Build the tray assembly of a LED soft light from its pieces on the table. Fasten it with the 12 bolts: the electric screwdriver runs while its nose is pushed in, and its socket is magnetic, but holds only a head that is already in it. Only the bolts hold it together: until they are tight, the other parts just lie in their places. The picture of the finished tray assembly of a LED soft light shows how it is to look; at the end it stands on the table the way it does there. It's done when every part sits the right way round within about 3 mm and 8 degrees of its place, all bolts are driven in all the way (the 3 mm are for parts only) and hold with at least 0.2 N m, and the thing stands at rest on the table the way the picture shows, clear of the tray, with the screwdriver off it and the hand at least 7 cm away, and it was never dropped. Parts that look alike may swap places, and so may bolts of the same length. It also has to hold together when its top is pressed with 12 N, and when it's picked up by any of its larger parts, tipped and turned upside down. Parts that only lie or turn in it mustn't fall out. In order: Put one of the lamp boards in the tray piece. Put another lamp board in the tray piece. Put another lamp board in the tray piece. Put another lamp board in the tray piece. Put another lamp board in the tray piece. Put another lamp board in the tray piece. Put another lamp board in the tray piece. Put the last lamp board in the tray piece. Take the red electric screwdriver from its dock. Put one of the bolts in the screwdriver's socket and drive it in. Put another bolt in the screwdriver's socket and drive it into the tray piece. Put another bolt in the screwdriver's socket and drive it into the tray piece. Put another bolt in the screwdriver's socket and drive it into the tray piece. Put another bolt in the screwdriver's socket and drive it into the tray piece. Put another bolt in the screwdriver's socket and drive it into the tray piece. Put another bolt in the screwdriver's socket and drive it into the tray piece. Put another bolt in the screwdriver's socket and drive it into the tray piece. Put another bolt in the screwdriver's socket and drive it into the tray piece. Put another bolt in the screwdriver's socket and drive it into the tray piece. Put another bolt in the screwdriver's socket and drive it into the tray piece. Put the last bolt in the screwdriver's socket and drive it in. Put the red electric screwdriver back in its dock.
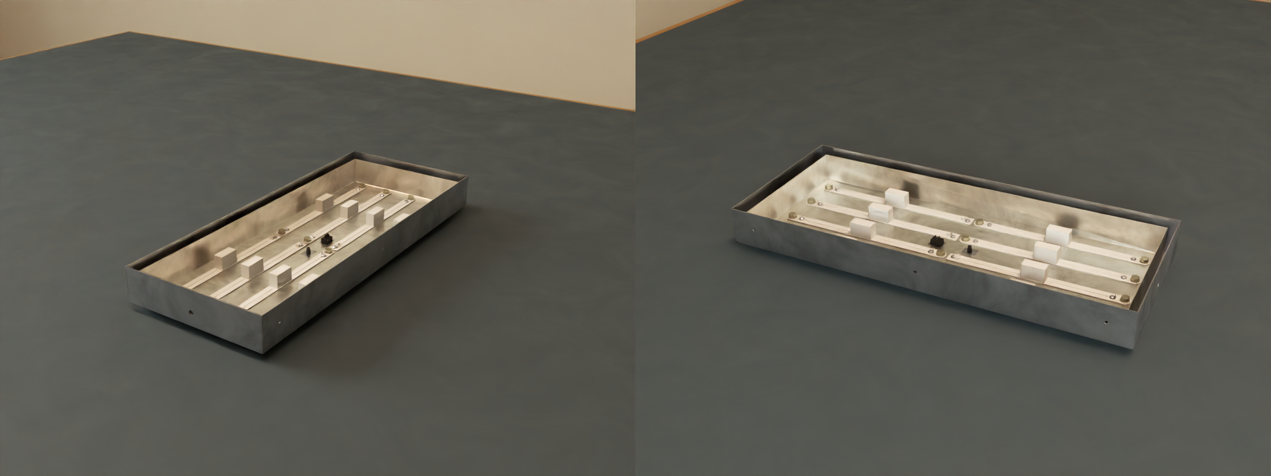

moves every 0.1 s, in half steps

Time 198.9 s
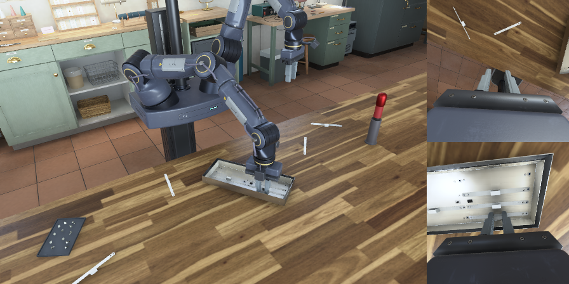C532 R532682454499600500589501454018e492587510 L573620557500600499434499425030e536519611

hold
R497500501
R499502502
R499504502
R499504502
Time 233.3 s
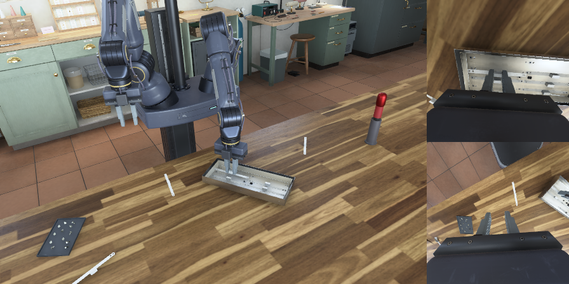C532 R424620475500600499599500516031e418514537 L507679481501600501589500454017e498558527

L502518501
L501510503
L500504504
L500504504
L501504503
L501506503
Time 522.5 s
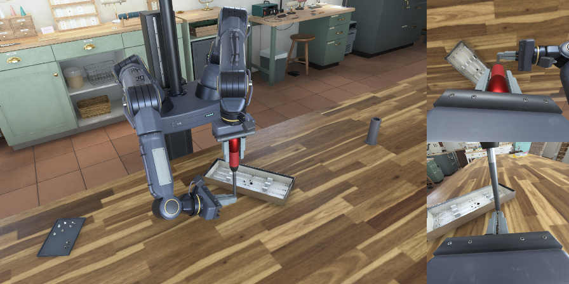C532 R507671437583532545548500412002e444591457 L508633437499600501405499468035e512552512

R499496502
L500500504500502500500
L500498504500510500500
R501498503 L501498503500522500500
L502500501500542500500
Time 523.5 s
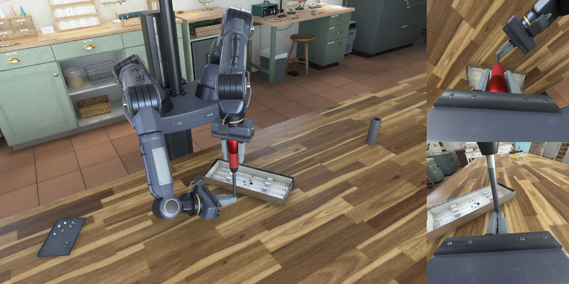C532 R507671437583532545548500412001e444591457 L508634437501600502411500547035e515554512

L499498502499590502500
L500498500499582502500
L500498500499546502500
L499498502499502502500
L498498504499462502500
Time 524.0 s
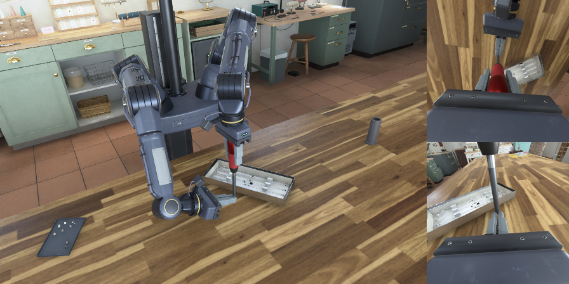C532 R507671437583532545548500412002e444591457 L508634437501600502446499584035e518554511

L500498506500438500500
L500498506500422500500
L500498504500412500500
L501498503500408500500
L501498503500412500500
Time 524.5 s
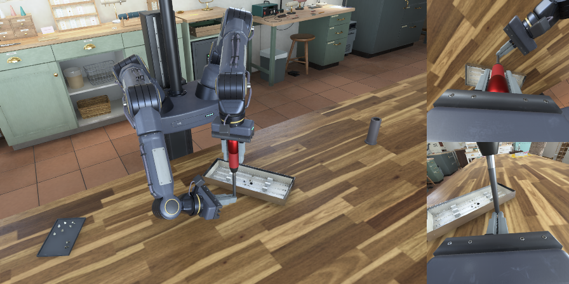C532 R507671437583532545548500412001e444591457 L508634437500600502404499527035e515554511

L501498503500410500500
L499498502500414500500
L499498502500442500500
L499496502500476500500
hold
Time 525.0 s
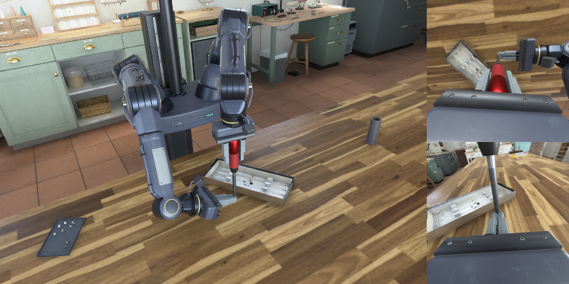C532 R507671437583532545548500412002e444591457 L508634437499600502405499468035e512553511

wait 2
L501496503
hold
L501494503
L501490503
L502486501
L503484497
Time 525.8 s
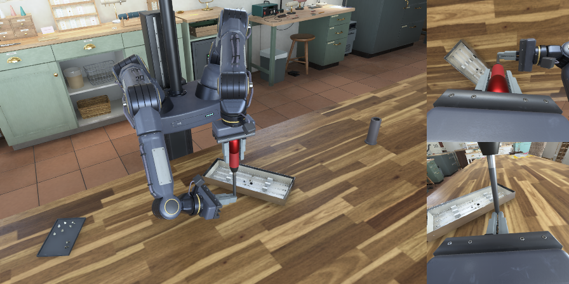C532 R508671437583532545548500412002e444591457 L508633437498600502405499468035e512553511

L504484495498500499500
hold
hold
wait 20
L500498504
L496502509
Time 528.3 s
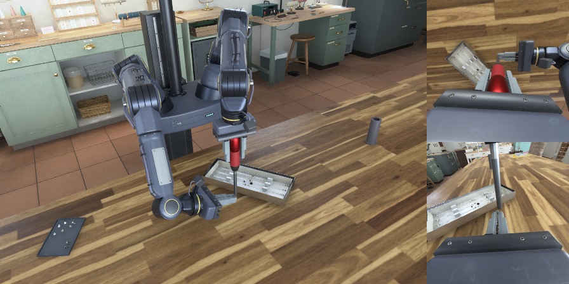C532 R507671437583532545548500412002e444591457 L509631436499600502405499468035e512554511

L496504509
L497504507
L498504506
hold
L501500503500508500500
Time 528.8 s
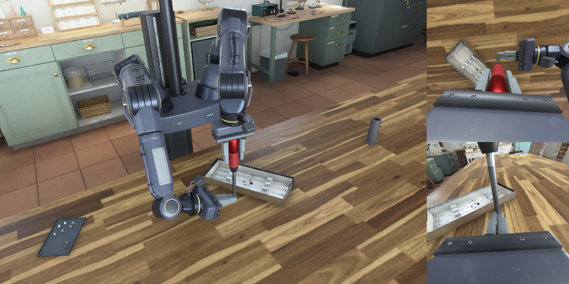C532 R507671437583532545548500412002e444591457 L508633437499600502405499468035e512553512

L501498503500518500500
L501498503500536500500
L501498503500556500500
L503498503499574502500
L503498503499586502500
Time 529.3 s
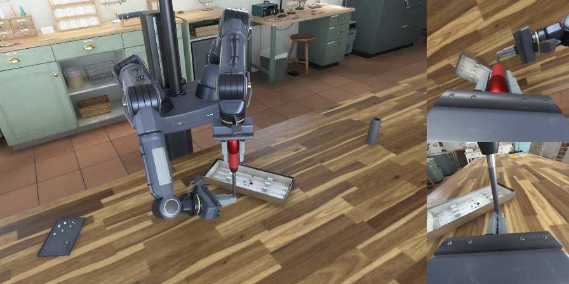C532 R507671437583532545548500412001e444591457 L508634437499600502400499509035e514554511

L501498503500592500500
L497496501500592500500
L497496501500590500500
L500496500499588502500
L500496500499562502500
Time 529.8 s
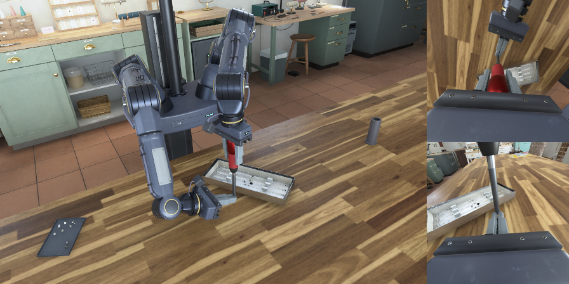C532 R507671437583532545548500412001e444591457 L508634437502600502441499581035e517555511

L501498503499512502500
L500498504497472501500
L500498504497444501500
L500498504499426502500
L498498504500414500500
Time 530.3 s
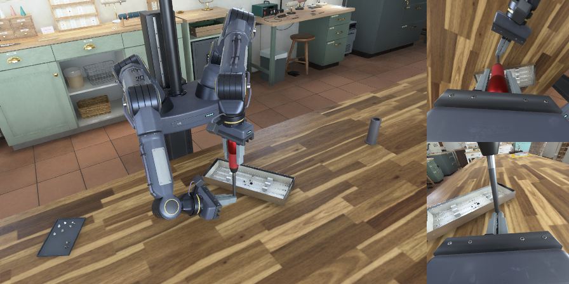C532 R507671437583532545548500412001e444591457 L508634437500600502422499562035e517554511

L498498504500408500500
L499498502500408500500
L501498503500410500500
L501498503500410500500
L498496504498432499500
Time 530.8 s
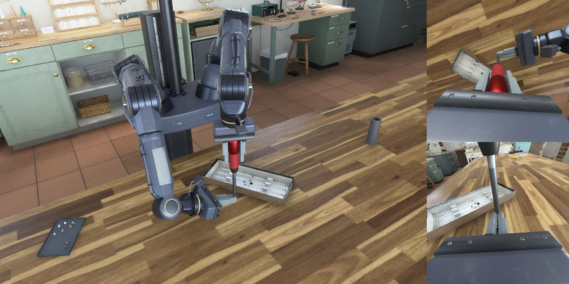C532 R507671437583532545548500412001e444591457 L508634437498600502401499483035e513554511

L498494504498466499500
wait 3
L501496503
hold
hold
L501494503
L498494504
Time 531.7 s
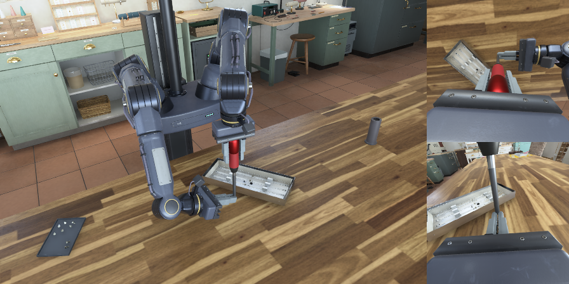C532 R507671437583532545548500412002e444591457 L508634437498600502405499469035e512553511

hold
hold
hold
hold
hold
hold
L501496503
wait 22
L499498502
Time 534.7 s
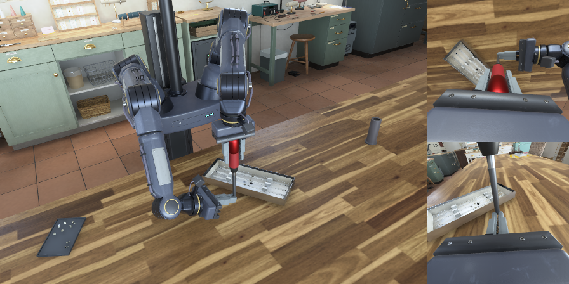C532 R507671437583532545548500412002e444591457 L508634437499600502405499469035e512553511

R501500503499500502514
R501500503500500500508
L500498504
hold
hold
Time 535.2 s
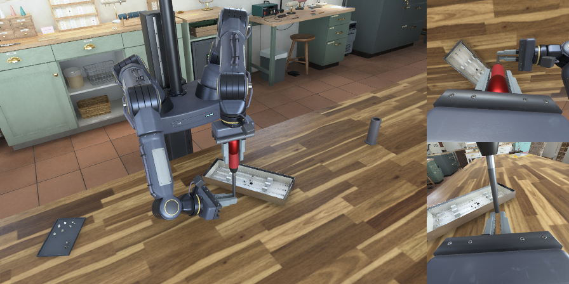C532 R507671437583532545548500412010e444592457 L508634437498600501405499469035e512553511

hold
L501488503
L502472505
L509474525
L520496558
R490498503497504503500 L531516584
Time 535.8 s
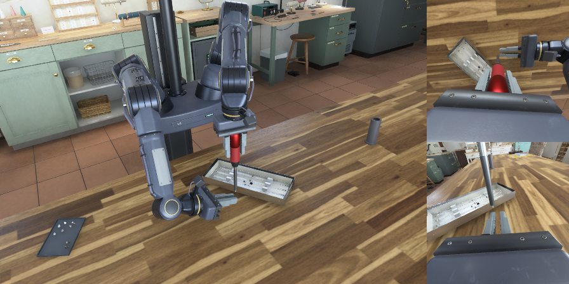C532 R507671437583532546548500412010e444592457 L509631441499600501405499469035e514547516

R476498501497508507500 L534522596
R451500498495516511500 L531526588
R428502492492526519500 L521530565
R408500488492532525500e469424507 L512536539
R399496489492536525500 L504540517
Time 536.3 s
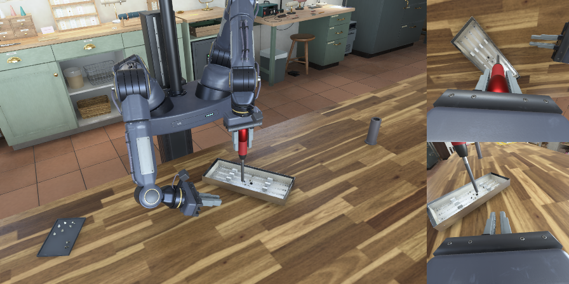C532 R495672436585543531534501406010e438578457 L516639461498600501405499469035e520537525

R393496491493536527500 L500534504
R393498493497536529500e471436518 L499520502
R390498494499538530500 L500508504
R390500494499538530500 L500502504
R389498492501536529500e480456518 L501500503
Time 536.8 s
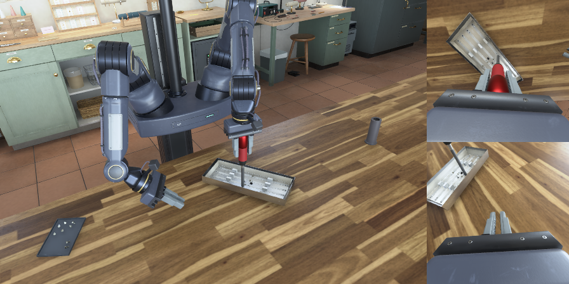C532 R463671433574567497495501400010e428560462 L516646462499600501405499469035e520540523

R390500490503536529500
R392500490506538528500
R388500493509540530500
R384504494511540531500e500480511
R384508494512540529500
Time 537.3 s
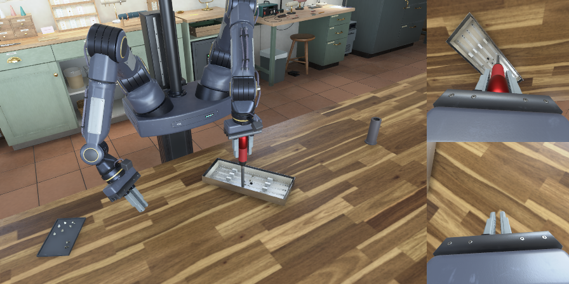C532 R436672430552583481463501407010e425551466 L516646462499600502405499469035e520540523

R383510496515540528500
R380506497517540526500e510510497
R381504495518540525500
R382504493519540523500
R385504492521540522500
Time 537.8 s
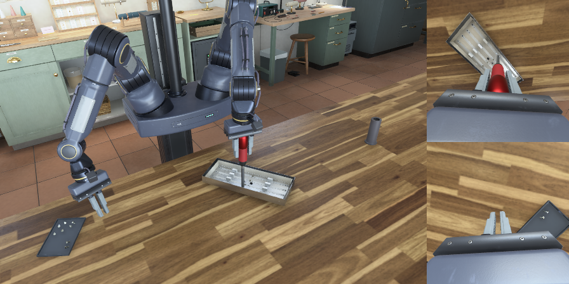C532 R401674427520596481429501430010e426554465 L516646462499600502405499469035e520540523

R388504493524540521500e520556472
R393502493525540519500
R393500491526540517500
R403502493523534513500
R423512499517528511500
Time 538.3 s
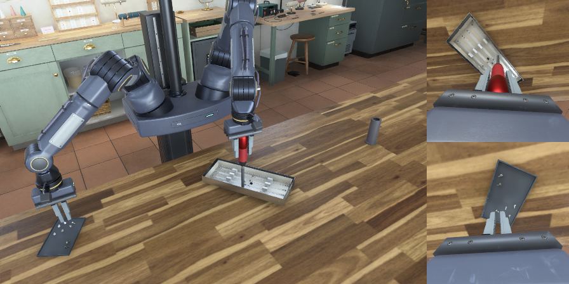C532 R372675424501600501409501459010e425570457 L516646462499600502405499469035e520540523

R452520500512518507500
R478526500
R496522498
R502510501
hold
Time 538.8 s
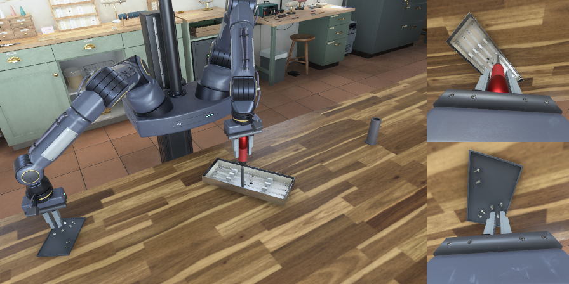C532 R366681424498600506406501467010e422578454 L516646462499600502405499469035e520540523

hold
R501496503500502500500
hold
hold
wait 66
R501500503499496502500
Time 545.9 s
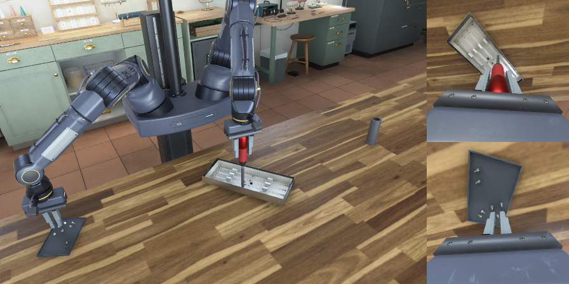C532 R366681424498600506406500467010e422578454 L516646462499600502405499469035e520540523

R501504503499488502500e505506498 L498498504
R502506505498480499500 L497500503
R500506506498478499500 L497502503
R500508506500482500500 L498502504
R500508504 L501500503500498500500
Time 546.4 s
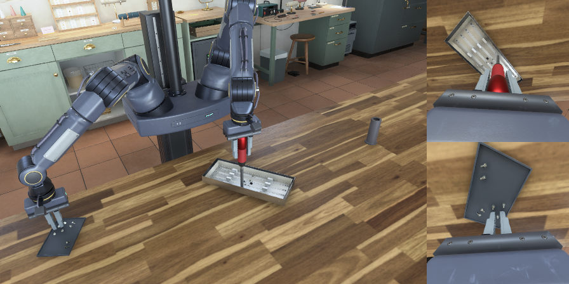C532 R366683425497600505411500454010e422578454 L516647462499600502405499469035e520540522

R500508504 L502500501
R501506503 L502502501500500500500
R501504503 L503504503
hold
hold
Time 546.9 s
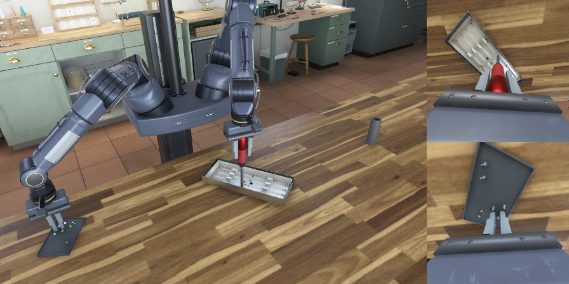C532 R366685425497600505412500453010e421580454 L516647462498600502405499468035e520541522

L501502503
hold
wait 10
L501500503
R500498500500498500490 L501496503
L501494503
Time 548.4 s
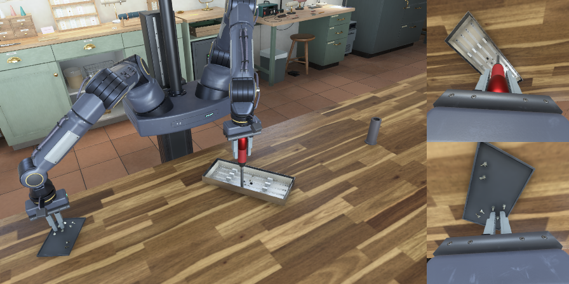C532 R366685425497600506412500452010e421580454 L516647462498600502405499468035e520541522

hold
hold
L501496503
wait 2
L501498503
L501500503
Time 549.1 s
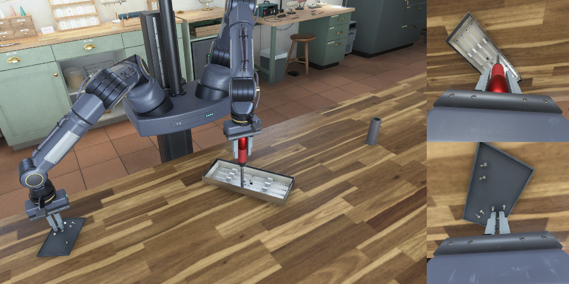C532 R366685425497600506412500452006e421580454 L516647462499600502405499468035e520540522

hold
L501500503
hold
L501500503
hold
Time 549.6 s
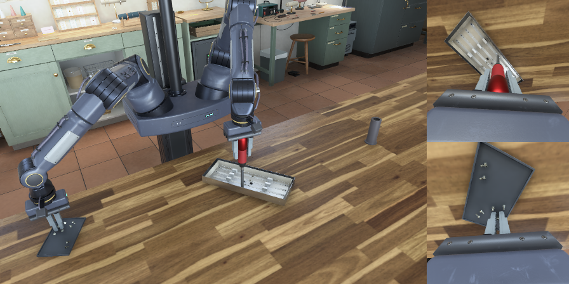C532 R366685425497600506412500452006e421580454 L516648462499600502405499468035e520541522

hold
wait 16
R501496503
R501484503 L501498503
R503476497
R516482481 L501498503
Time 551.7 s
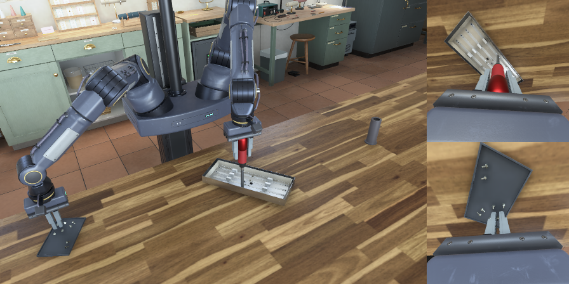C532 R366682424497600506412500452006e422578454 L516648462499600502405499468035e520541522

R530492465e520516499 L501500503
R536498454 L501502503
R531500456 L501500503
R524508469
R513514484
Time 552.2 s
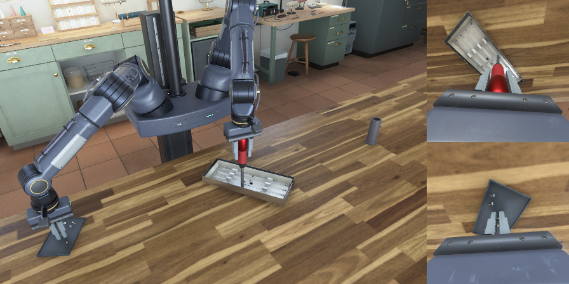C532 R374683413497600506412500452006e425582454 L516648462498600502405499468035e520541522

R506512496
R501508498498502499515
R499502502500500500504
R499498502500500500500
hold
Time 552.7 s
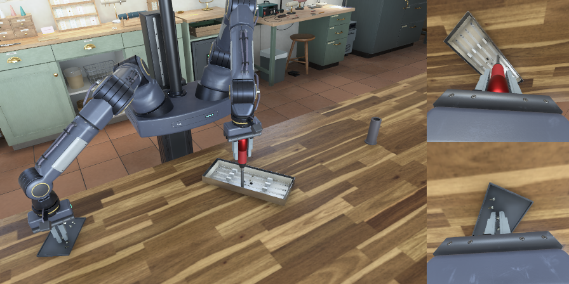C532 R374685413498600506412501453014e425584454 L516648462498600502405499468035e520541522

hold
hold
hold
hold
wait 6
R501496503
